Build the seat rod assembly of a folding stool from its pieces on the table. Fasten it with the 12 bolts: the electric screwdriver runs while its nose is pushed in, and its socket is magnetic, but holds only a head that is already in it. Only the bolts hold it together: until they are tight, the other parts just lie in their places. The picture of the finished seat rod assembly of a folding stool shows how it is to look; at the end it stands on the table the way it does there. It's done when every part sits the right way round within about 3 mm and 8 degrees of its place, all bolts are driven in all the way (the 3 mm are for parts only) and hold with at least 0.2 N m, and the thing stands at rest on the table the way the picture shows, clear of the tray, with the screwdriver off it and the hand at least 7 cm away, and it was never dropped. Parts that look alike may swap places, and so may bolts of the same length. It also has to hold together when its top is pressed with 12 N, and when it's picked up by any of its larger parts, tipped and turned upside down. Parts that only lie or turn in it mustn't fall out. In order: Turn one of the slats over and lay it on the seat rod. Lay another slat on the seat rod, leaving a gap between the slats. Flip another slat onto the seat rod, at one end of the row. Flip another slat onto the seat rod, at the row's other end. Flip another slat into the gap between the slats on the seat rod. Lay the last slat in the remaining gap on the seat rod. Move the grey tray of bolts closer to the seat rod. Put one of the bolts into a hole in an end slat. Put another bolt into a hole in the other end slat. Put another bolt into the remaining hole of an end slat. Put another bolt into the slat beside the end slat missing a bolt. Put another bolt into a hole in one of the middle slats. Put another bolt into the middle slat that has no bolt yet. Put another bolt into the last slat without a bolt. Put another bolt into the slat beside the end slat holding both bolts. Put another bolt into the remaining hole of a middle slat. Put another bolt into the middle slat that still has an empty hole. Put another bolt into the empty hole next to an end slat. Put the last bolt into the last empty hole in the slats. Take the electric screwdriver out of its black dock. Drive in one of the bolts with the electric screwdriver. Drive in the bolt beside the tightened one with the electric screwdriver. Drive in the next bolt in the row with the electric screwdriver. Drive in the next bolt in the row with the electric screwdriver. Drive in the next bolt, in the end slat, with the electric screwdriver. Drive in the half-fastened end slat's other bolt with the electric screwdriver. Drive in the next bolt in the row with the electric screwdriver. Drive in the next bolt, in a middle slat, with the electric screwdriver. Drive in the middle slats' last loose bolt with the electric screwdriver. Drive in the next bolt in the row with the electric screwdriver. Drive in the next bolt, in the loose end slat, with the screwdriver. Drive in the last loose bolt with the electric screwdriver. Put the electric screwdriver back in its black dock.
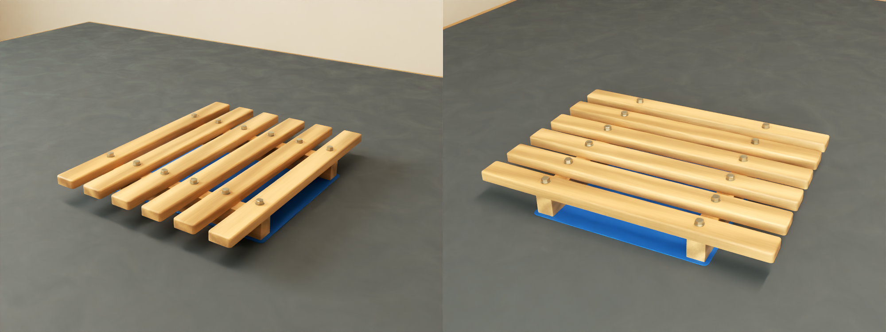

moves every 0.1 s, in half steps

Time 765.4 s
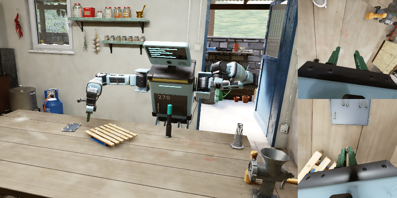C515 R393657654482598510482487597008e405592725 L605596587490591459478458412044e677572639

R564494484505488467500
R567492486505486469500
R567492486507486469500e498490474
R567494486507488467500 Le500504498
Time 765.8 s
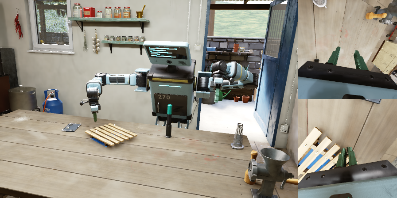C515 R408655651505599514469488594008e404591720 L605596587490591459478458412044e677572639

R565496486505488467500e500494472
R567500488505488467500 Le498506498
R567500486505488467500e501496465
R563504489507488469500 Le500504498
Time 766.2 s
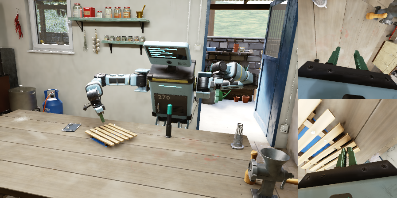C515 R422655648528594520457494590008e404591713 L605595587490591459478458412044e677572639

R556500486504488471500e501494465
R548512495506490475500
R535504493503492481500
R526510498502494486500
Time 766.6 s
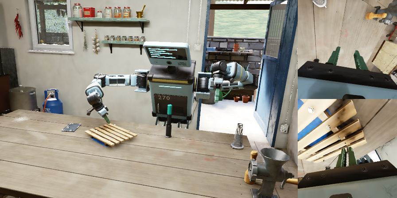C515 R432657646542587526450498587008e405591707 L605596587490591459478458412044e676573639

R516512498501498492500
R506510497
R500508500
R500506500500500500500
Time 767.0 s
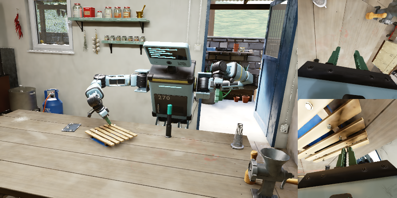C515 R433659646544586526450499586008e405592705 L605596587490591459478458412044e676573639

hold
hold
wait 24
R498506500500498500500
R498512500500498498500
